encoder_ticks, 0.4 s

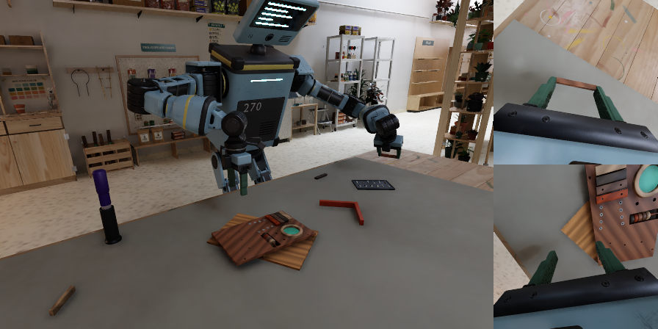R joints 105 65 -103 112 -98 75 -38, 431 -338 123, 0 0 -100, 100 -6 0, 70. L joints 68 50 -59 88 39 -114 136, 462 476 87, -20 58 -79, 95 33 0, 69. Torso joints 457. Base. Camera 1145 -759 472, -80 51 -31, 55 84 -3
3248,2788,881,3323,929,2901,1615,70,2819,2616,1381,3046,2487,746,3591,69,457,0,0,2048

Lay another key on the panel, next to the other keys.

3247,2789,881,3323,930,2900,1614,70,2820,2615,1381,3046,2487,745,3592,58,457,0,-48,2048
